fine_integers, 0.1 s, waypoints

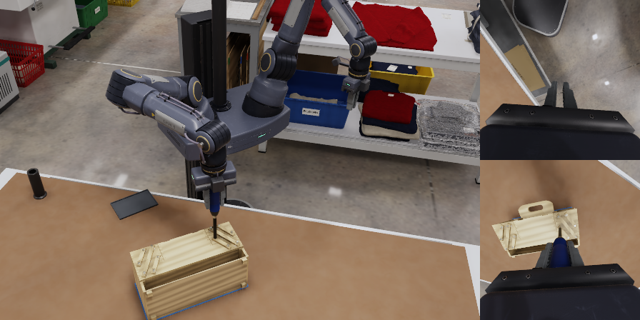R 516 -340 301, -1 1 -100, 24 97 0, 30. L 344 330 312, 0 -1 -100, -26 97 -1, 11. Base. Camera 1339 -799 1186, -66 43 -62, 54 84 2
51599,-33952,30093,-3705,-31040,-64,2973,34449,33009,31241,4128,-31091,165,1109,0,0,0

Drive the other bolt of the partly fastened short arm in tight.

51588,-33712,30012,-3929,-31130,-23,37,34427,32955,31264,4040,-31223,141,1109,0,-2,0
